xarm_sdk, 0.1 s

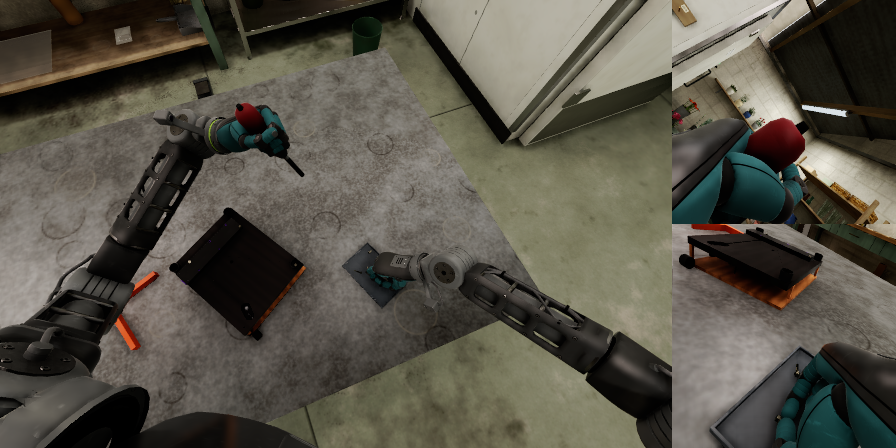R 369 -38 -3, -25 -1 -97, 13 99 -4, 0, tips 18 40 105, 19 54 106, 7 44 67, -10 41 60. L 415 209 372, -52 -83 18, -83 46 -31, 0, tips 35 -62 103, 20 -36 70, 6 -35 70, -9 -31 64. Base. Camera 211 22 737, 33 14 -93, 40 -92 0
right.set_servo_cartesian([368.9, -38.4, -2.9, -177.6, -14.1, 171.9])
right.set_gripper_position(0)
right.move_thumb(17.7, 40.0, 104.9)
right.move_index(19.1, 54.2, 105.9)
right.move_middle(6.9, 43.6, 66.8)
right.move_ring(-9.8, 41.3, 59.7)
left.set_servo_cartesian([414.7, 208.9, 371.7, -60.3, -69.2, 119.9])
left.set_gripper_position(0)
left.move_thumb(35.2, -62.4, 103.1)
left.move_index(19.8, -35.9, 70.3)
left.move_middle(5.5, -34.9, 69.6)
left.move_ring(-9.2, -31.4, 63.8)
base.move(0.0, 0.0, 0.0)

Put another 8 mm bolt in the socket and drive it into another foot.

right.set_servo_cartesian([368.6, -38.6, -3.8, -177.5, -14.1, 171.9])
right.set_gripper_position(5)
right.move_thumb(17.6, 39.8, 105.0)
right.move_index(18.9, 54.6, 106.5)
right.move_middle(6.8, 43.7, 66.7)
right.move_ring(-9.8, 41.3, 59.6)
left.set_servo_cartesian([414.6, 208.9, 372.2, -61.3, -69.3, 120.8])
left.move_thumb(34.7, -63.8, 102.7)
left.move_index(21.6, -45.8, 55.6)
left.move_middle(5.7, -43.8, 58.5)
left.move_ring(-10.0, -41.5, 54.0)
base.move(-0.1, 0.0, 0.0)
